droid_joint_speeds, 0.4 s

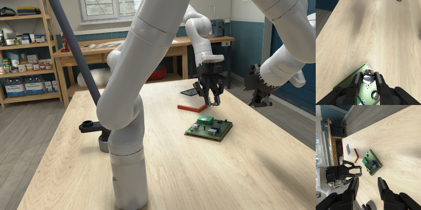R joints -29 30 -16 106 -45 67 40, 466 -217 995, 0 78 -63, 0 -63 -78, 43. L joints -13 53 -75 109 53 37 -4, 409 -28 919, 1 -49 -87, -98 -18 9, 32. Camera 71 -945 1265, 12 93 -34, 99 -16 -7

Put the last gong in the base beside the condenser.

[0.44, -0.28, 0.17, -0.11, 0.53, -0.21, -0.66, 0.49, 0.50, -0.14, 0.42, -0.11, -0.05, 0.40, -0.33, 0.72]
